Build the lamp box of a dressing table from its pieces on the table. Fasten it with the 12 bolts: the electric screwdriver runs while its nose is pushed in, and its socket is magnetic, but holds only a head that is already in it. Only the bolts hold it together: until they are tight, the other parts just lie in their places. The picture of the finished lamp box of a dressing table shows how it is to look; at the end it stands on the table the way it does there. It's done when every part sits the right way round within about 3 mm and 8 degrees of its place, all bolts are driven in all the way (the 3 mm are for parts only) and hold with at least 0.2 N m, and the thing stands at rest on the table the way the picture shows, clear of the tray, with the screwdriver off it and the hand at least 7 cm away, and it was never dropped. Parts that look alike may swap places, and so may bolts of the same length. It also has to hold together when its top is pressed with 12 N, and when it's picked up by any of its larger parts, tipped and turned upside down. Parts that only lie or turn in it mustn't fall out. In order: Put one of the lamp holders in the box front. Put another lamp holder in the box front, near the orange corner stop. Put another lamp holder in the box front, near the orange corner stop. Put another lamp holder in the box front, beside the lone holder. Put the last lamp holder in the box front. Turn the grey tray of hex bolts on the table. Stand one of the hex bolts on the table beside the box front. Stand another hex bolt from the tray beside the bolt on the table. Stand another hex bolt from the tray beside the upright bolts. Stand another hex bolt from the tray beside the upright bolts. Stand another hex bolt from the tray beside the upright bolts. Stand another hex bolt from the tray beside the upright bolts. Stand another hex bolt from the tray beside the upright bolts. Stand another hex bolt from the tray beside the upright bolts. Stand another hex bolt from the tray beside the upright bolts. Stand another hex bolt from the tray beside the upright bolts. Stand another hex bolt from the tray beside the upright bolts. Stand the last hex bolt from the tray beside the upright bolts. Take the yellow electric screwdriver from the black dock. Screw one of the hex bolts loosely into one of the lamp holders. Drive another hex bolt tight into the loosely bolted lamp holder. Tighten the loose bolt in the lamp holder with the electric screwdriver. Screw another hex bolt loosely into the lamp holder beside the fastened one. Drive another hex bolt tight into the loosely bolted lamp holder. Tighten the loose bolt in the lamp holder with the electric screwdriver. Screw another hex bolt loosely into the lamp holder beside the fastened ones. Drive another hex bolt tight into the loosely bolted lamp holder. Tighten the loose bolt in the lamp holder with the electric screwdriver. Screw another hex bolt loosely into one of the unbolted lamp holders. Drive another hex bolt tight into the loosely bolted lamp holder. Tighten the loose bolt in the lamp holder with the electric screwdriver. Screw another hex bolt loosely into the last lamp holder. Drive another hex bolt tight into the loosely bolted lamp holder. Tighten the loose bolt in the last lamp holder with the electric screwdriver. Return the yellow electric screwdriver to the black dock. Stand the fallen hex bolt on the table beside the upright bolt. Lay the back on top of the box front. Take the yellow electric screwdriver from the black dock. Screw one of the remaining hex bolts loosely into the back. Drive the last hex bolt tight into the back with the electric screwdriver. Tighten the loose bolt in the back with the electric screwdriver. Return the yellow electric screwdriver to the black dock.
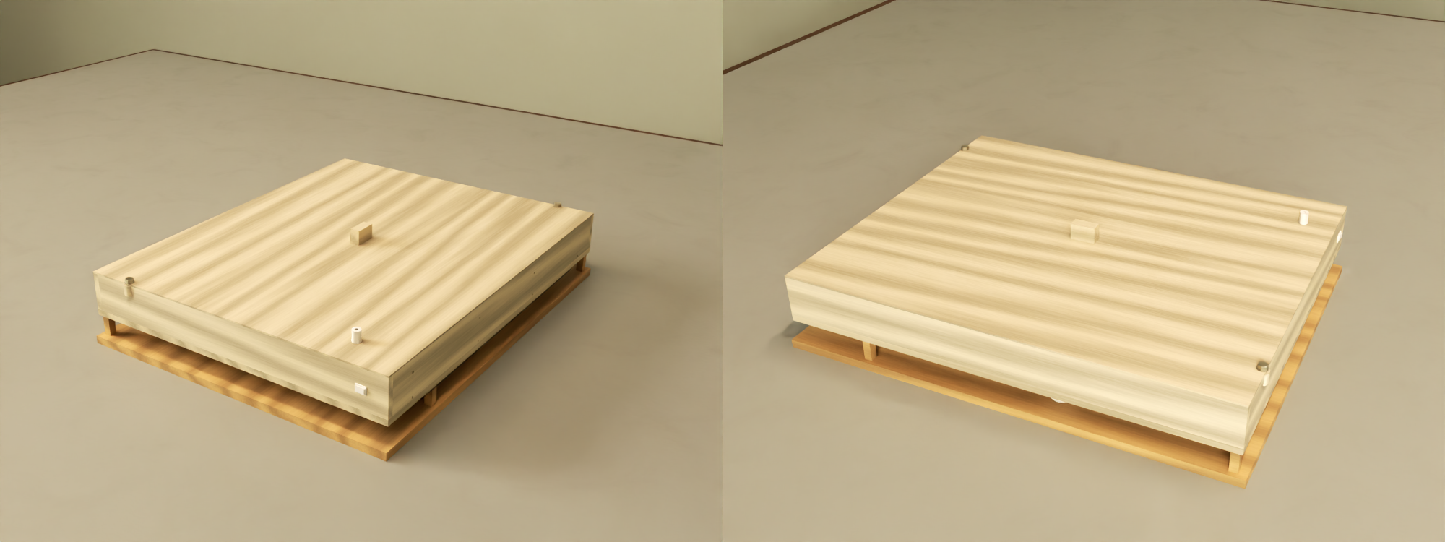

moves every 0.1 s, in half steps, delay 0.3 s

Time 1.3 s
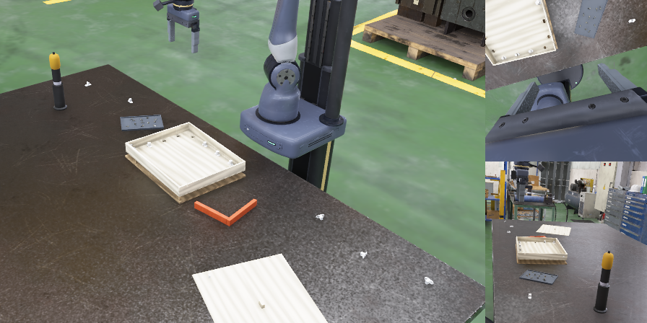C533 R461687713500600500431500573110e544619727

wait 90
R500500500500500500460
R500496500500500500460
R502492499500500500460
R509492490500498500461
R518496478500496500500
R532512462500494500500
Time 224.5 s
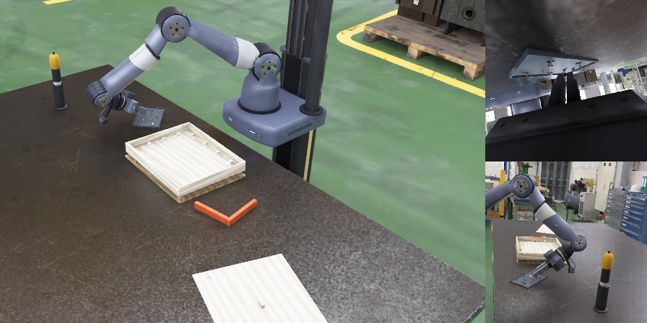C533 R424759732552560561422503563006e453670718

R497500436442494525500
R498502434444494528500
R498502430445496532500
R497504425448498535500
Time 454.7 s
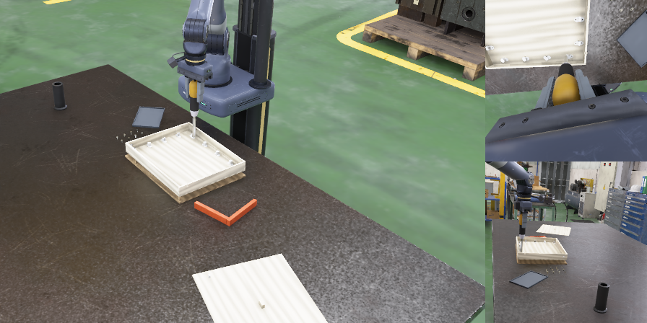C533 R473723689500600500420500559036e480625764

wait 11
R500498502
R500494502
R501494502
hold
hold
hold
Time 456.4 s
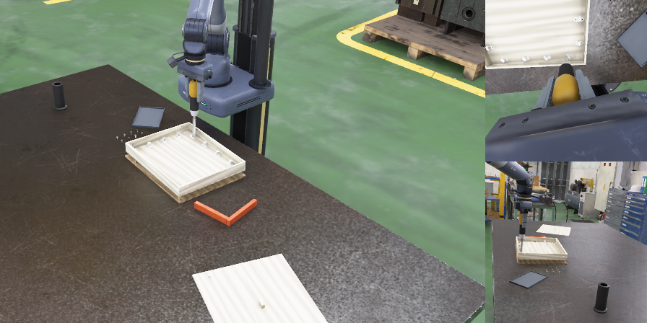C533 R473723689500600500420500560036e480625764

R500498502
R500500502
R500502502
R500502502
hold
R500502502
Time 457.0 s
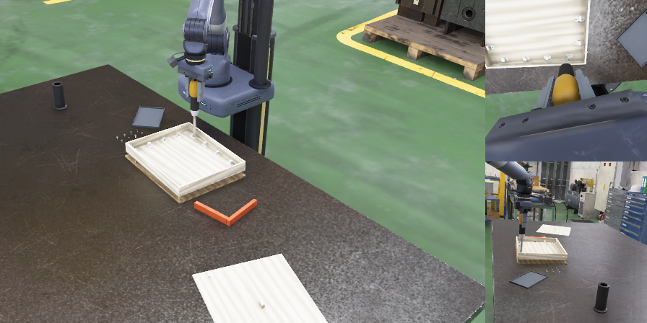C533 R473723689500600500420500560036e480625764

R500506502
R500510502
R500510502
hold
hold
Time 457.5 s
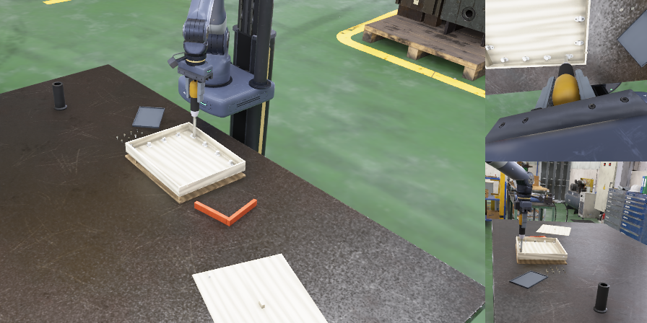C533 R473723689500600500420500559036e480625764

hold
R500502502
R500498502
hold
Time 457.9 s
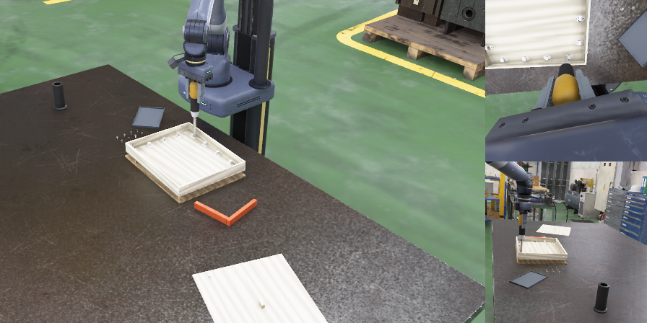C533 R473724689500600500420500559036e480625763

hold
hold
hold
hold
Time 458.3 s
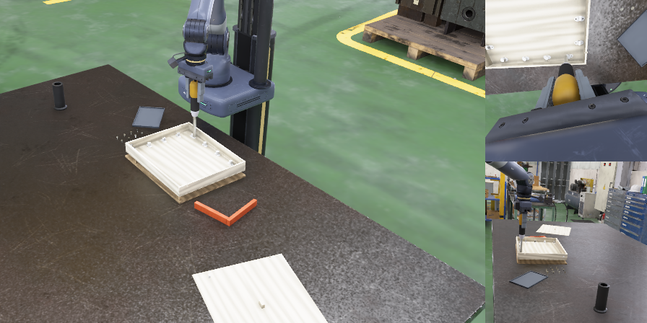C533 R473723689500600500420500559036e480625764

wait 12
R500506502
R500508502
hold
hold
hold
hold
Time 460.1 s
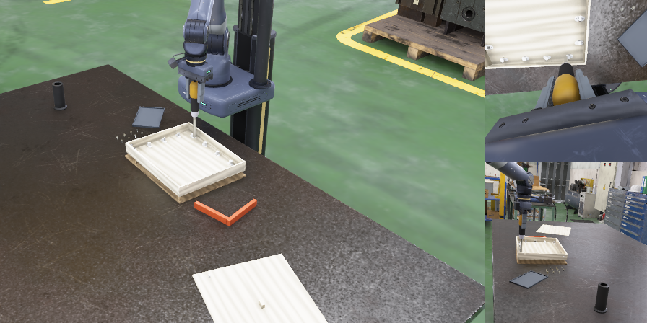C533 R473724689500600500420500559036e480625764

R498498501
hold
R500500502
R500500502
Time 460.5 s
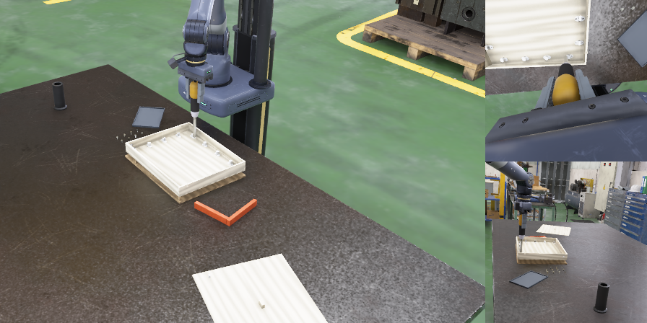C533 R473724689500600500420500559036e480625764

hold
hold
hold
hold
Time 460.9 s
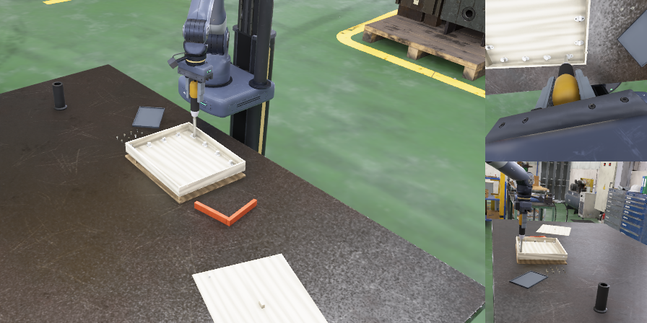C533 R473723689500600500420500559036e480625764

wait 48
R500498502
R500496502
R500490502
R500476502
R498458501
R491444502
R471440499
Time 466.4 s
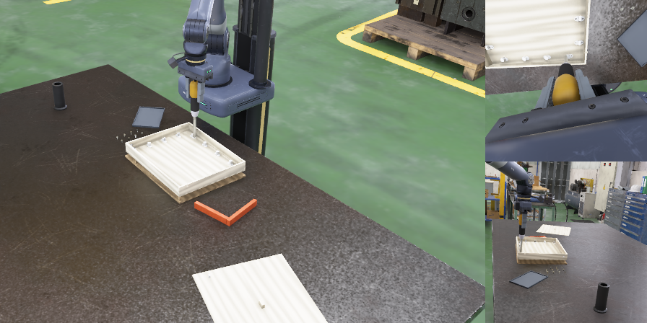C533 R473723689500600500420500559036e480625764

R438454501
R409476503
R398498504
R396510504
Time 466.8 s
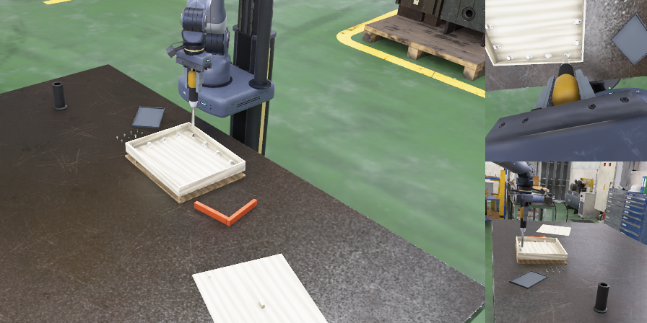C533 R471713689500600500420500559036e480624768

R396516506
R398520504
R406526504
R421532504
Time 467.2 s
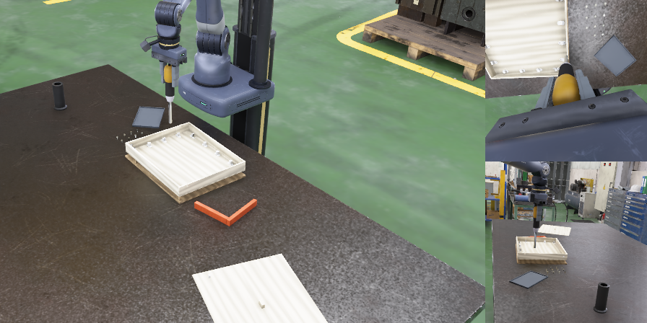C533 R450711689500600500420500559036e474625766

R447536506
R468536505
R485528503
R495518503
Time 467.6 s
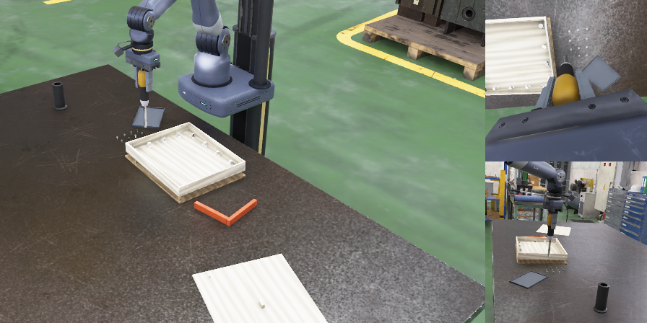C533 R430717690500600500420500560036e465629761

R500508502
R501504502
hold
hold
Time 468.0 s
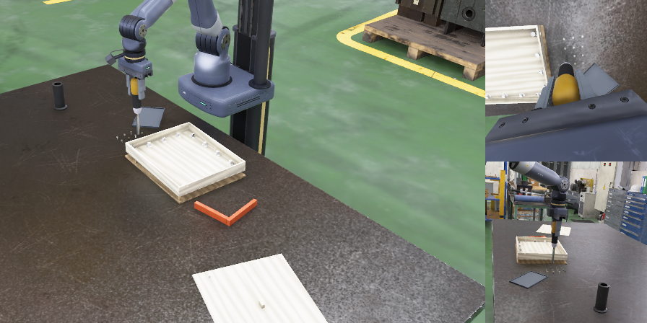C533 R425724690500600500420500560036e462630758

hold
R500496502
hold
hold
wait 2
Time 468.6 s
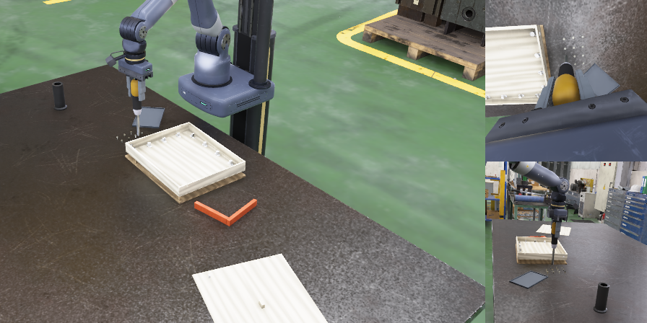C533 R425725690500600500420500560036e462631758

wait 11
R503498505
R505502505
R506504508
R506504508
R505502505
R501502502
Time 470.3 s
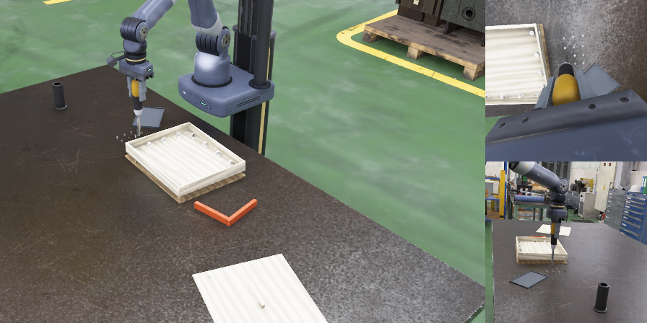C533 R426726691500600500420500559036e462630758

R500504502
hold
R501500502
hold
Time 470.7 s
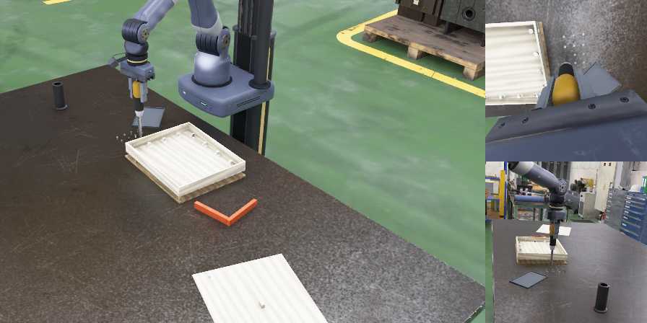C533 R426727691500600500420500559036e463630758

hold
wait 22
R497500503
R497504503500498500500
R500504502500484500500
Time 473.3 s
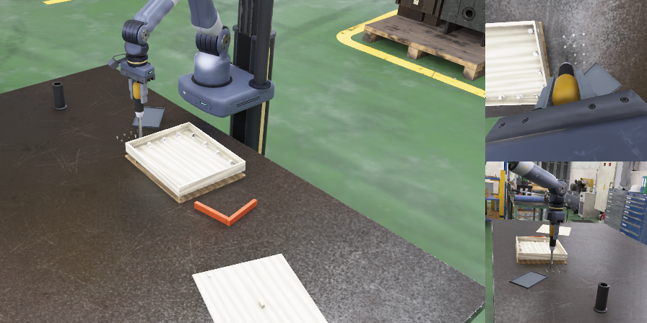C533 R427728691500600500420500559036e463630758

R502502500500468500500
R502502500500448502500
R501500502500430502500
R499500504500424502500
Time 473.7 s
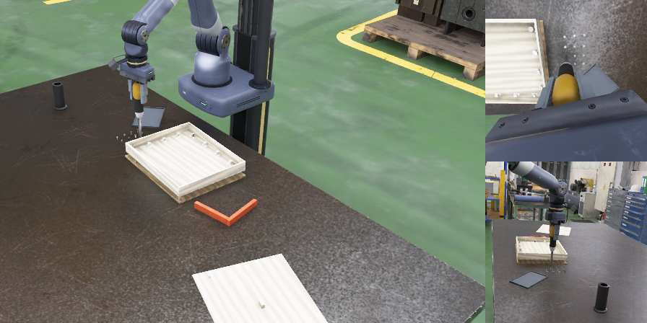C533 R426729691500600500415500553036e462631758

R499500504500420502500
R500500502501418502500
R500500502501414502500
R500500502500412502500
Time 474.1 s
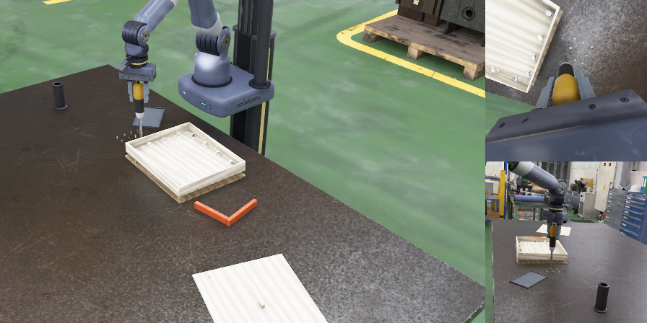C533 R427729691500600499400500503036e462631758

R499498504500414502500
R500498502500412502500
R500498502500414500500
R500498502498414500500
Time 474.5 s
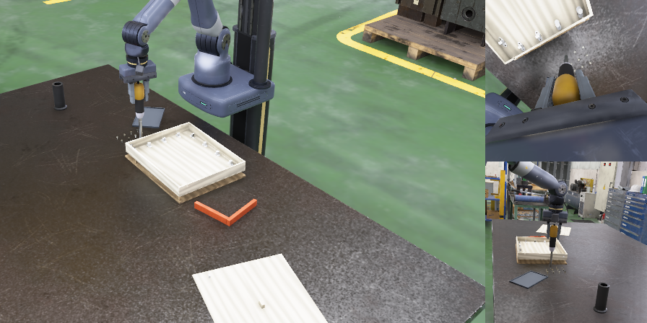C533 R427729691500600500418500442036e462631757

R500498502498418501500
R500496502500416502500
R500496502500420500500
R500496502500424500500
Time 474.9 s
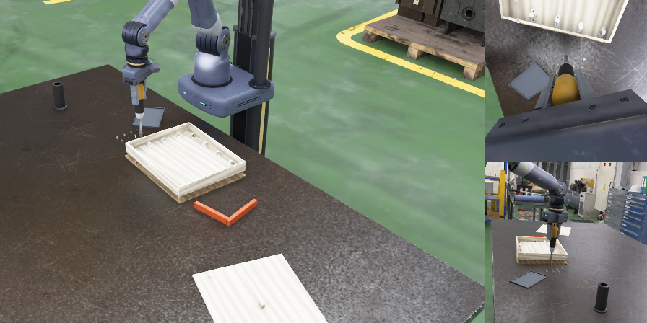C533 R427729692500600500470500405036e462631757

R500498502500430500500
R501498502500458500500
R501500504
R500498502498498500500
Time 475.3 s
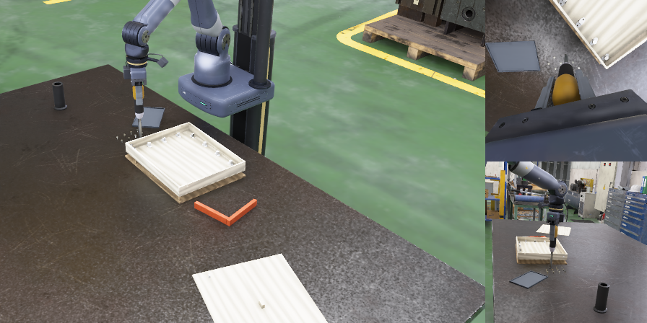C533 R427729692500600500528500404036e462631757

R500498502
hold
hold
hold
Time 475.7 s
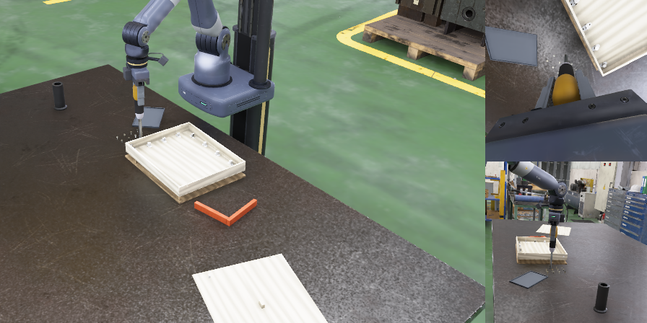C533 R427729692500600500540499408036e462631757

hold
hold
hold
hold
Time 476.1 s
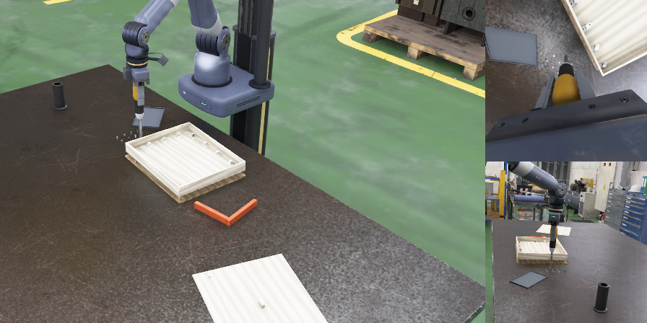C533 R427730692500600500540499408036e462631757

hold
hold
hold
hold
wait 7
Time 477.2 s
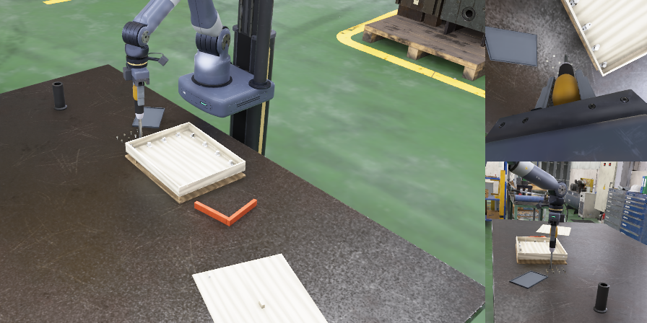C533 R427730692501600500540499408036e462631757

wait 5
R500496502
R500492502
R499486504
R501476504
R503474515
R504480534
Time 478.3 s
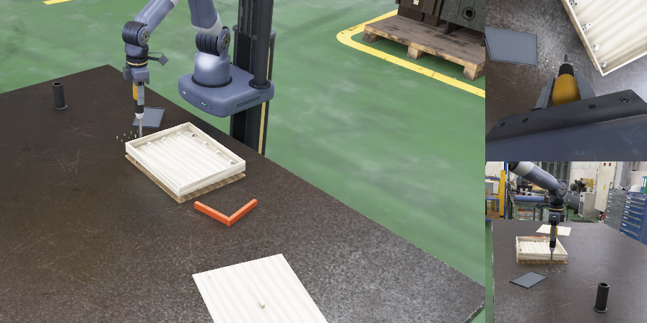C533 R427729692500600500540500408036e462631758

R506488545
R507494541
R506498528
R502498517
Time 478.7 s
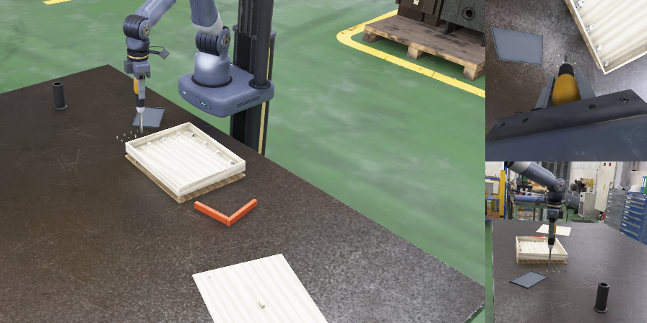C533 R428725696500600499540499408036e464628761

hold
hold
R500498502
hold
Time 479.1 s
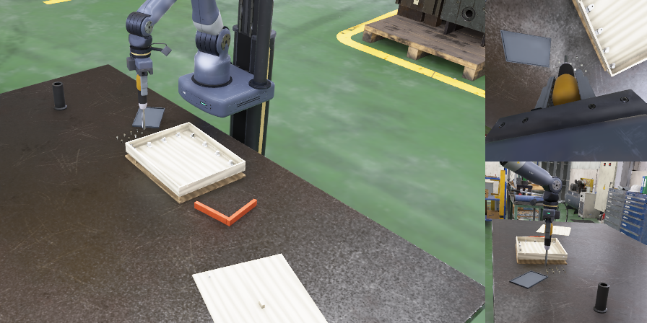C533 R429725701500600500540499408036e466626766

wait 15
R500498502
R496502501
R492504500
R491504502
R493502502
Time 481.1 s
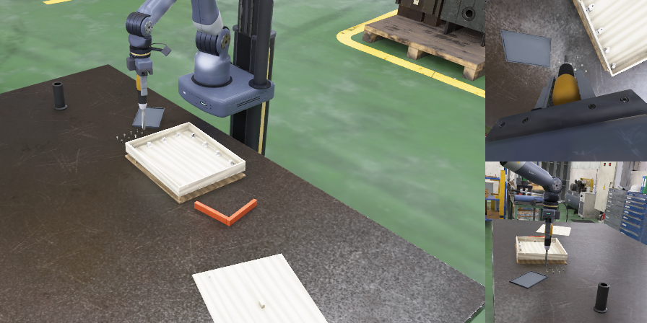C533 R428725701500600500540499408036e466626766

R498502501
R500504502
R501504502
hold
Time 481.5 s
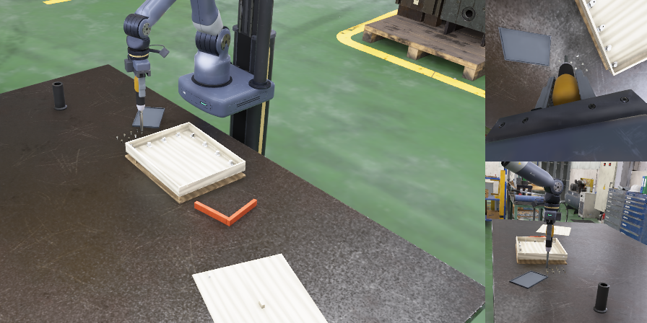C533 R427727701500600500540499408036e465627765

R500498502
R500498502
hold
hold
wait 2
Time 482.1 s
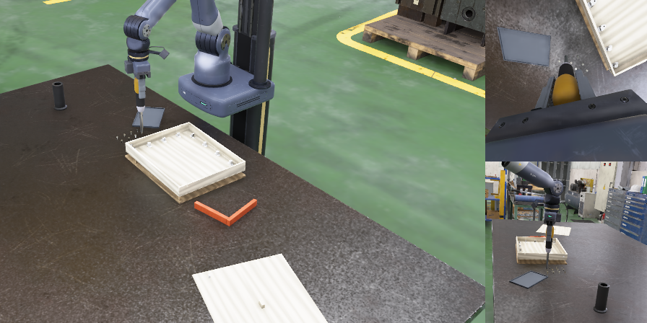C533 R427728701500600500540500408036e464627765

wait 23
R500502500
R500506498
R500504500500512500500
R501502504500530500500
R503502505500550500500
R501500502500568500500
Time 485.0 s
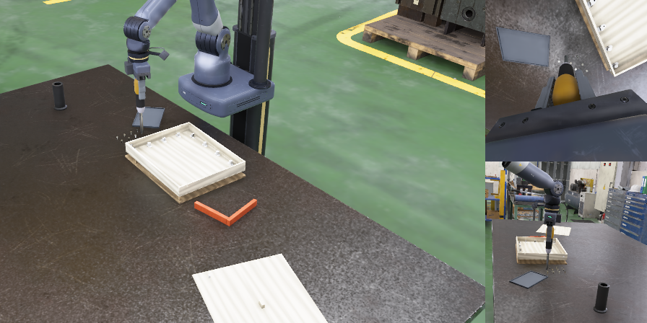C533 R427729701500600500539500408036e464627764

R501500502500578498500
R501502502500582498500
R501502502500584500500
R501500502502584500500
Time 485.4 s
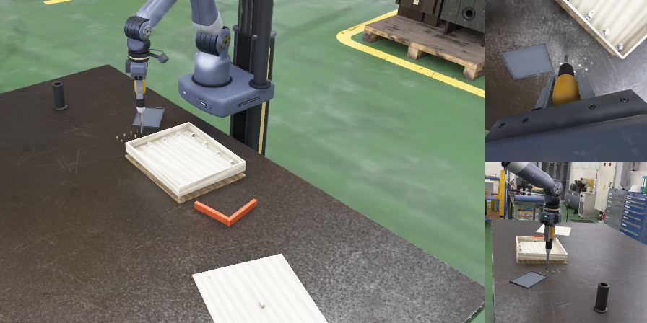C533 R427729701500600499498499400036e464627764

R500500502500584500500
R500500502500586500500
R498500500500588500500
R500498500500586500500
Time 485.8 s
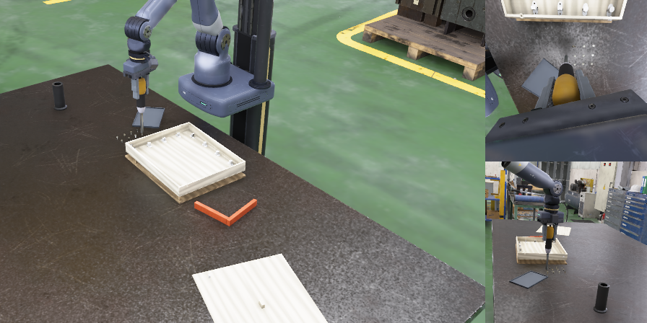C533 R427729701500600500440500420036e464627764

R500498500500586500500
R500498502500584500500
R500498502498582500500
R500498502498580500500
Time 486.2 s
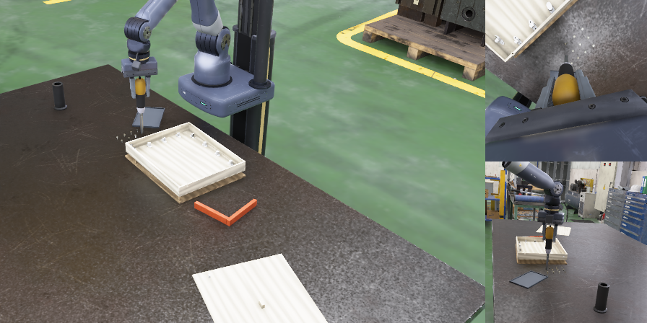C533 R427729701499600500403499474036e464628764

R500498502500576500500
R500498502500570500500
R500500502500546500500
hold
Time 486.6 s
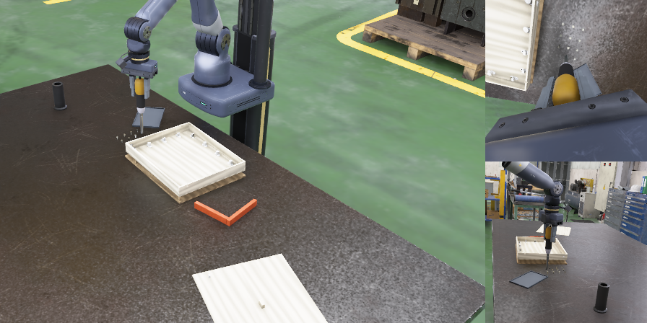C533 R427729701499600500406500535036e464627764

hold
hold
hold
hold
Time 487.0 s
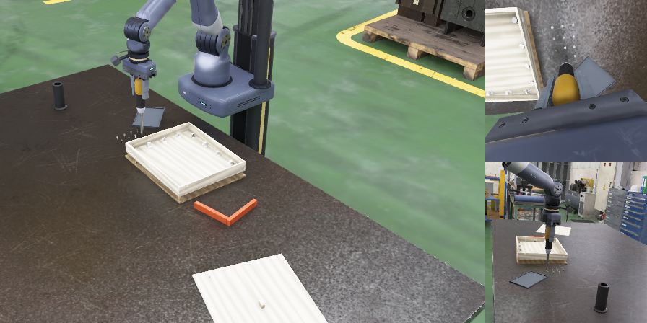C533 R427729701500600500419499559036e464628764

hold
hold
hold
hold
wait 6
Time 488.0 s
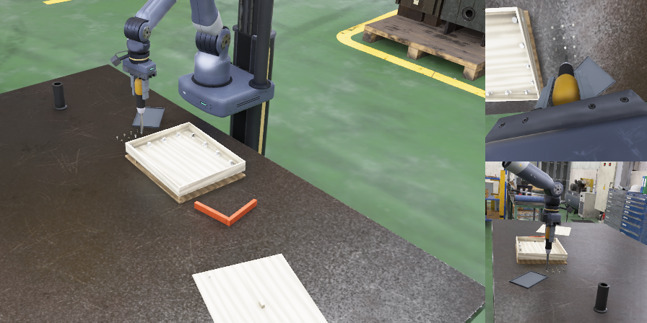C533 R427729701500600500419499559036e464628764

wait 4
R500496502
R500486502
R500474502
R517462508
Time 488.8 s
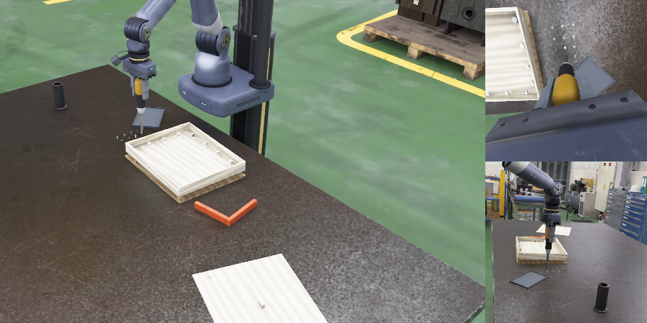C533 R427729701500600500419499559036e464628764

R541456516
R568460525
R587466531
R598470530
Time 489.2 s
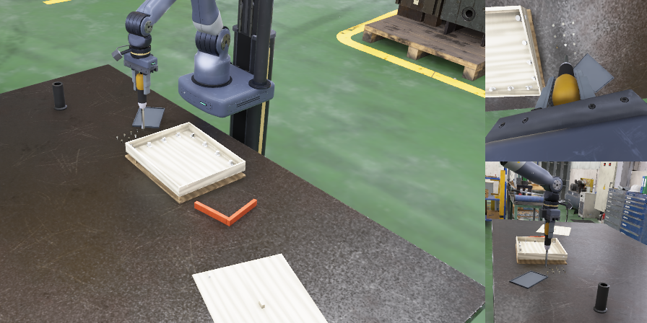C533 R429723702499600500419499559036e466626766

R601472524
R601472508
R601472489
R580474458
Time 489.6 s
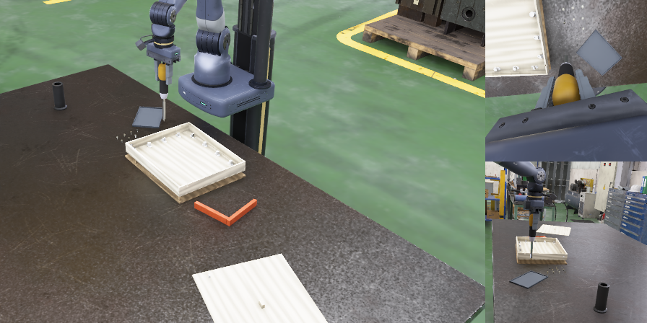C533 R448717707499600500419499559036e475622777

R552478430
R526498428
R508518442
R498526467
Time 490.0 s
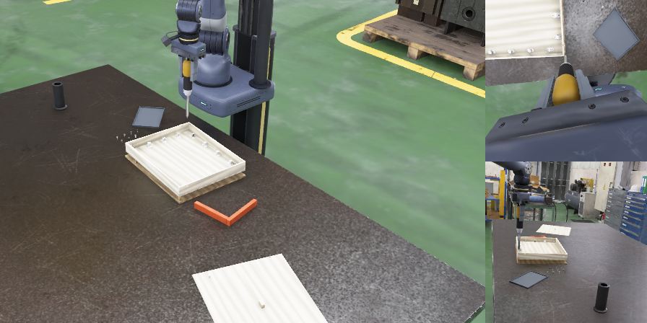C533 R467711702499600500419499559036e481621781

R498526489
R500518502
R499508504
R498502501
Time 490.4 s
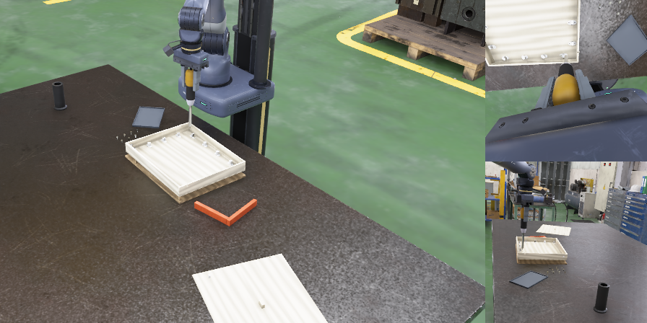C533 R469715691499600500419499559036e480624769

hold
hold
hold
hold
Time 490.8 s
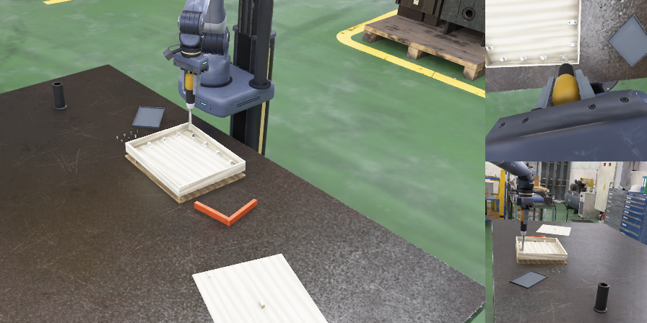C533 R469718691499600500419499559036e480624768

hold
hold
hold
hold
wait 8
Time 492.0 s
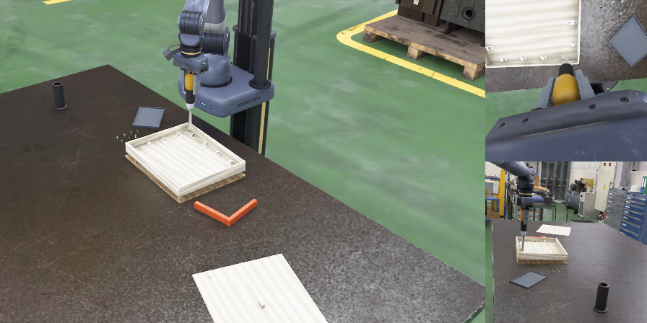C533 R469718691499600500419499559036e480624768

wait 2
R501498502
R505504505
R506510508
R504510507
R501506504
R500504502
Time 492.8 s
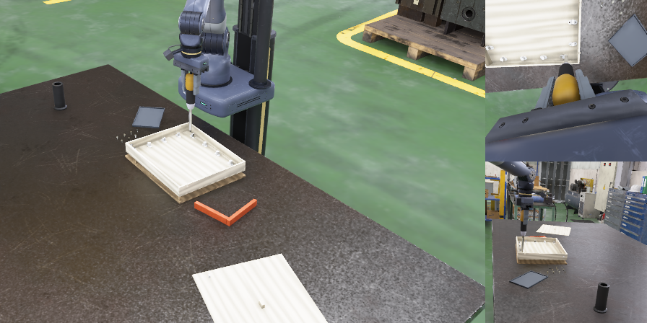C533 R470718692499600500419499559036e480624768

R500504502
hold
hold
hold
